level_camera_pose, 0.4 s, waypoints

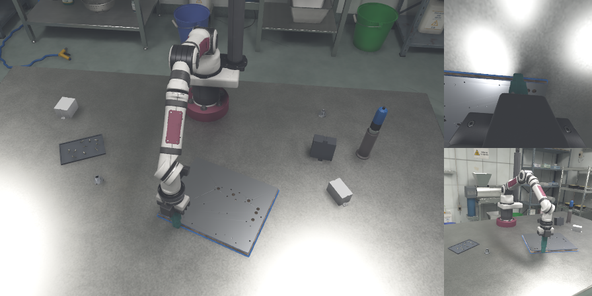R -130 946 530, -1 100 -3, -90 0 43, 0. Camera 965, 0 76 65, 100 0 0
R467737383499600497410500543000

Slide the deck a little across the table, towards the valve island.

R468735384500600499410500543000
